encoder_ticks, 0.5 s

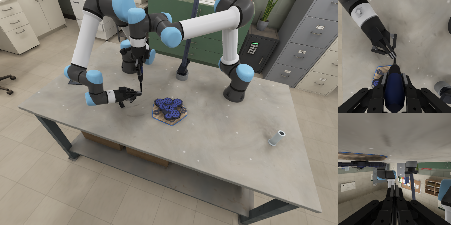R joints -8 31 108 62 53 8, 403 -186 90, -70 69 -18, -70 -71 0, 2. L joints 49 23 74 98 90 -28, 388 -168 261, 0 0 -100, -98 -21 0, 30. Camera 1088 195 796, -65 -16 -75, -32 95 7
1962,2402,3277,2754,2655,2138,2,2609,2315,2893,3164,3069,1725,30

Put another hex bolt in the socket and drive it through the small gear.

1962,2404,3276,2751,2654,2133,17,2609,2315,2892,3164,3069,1725,20
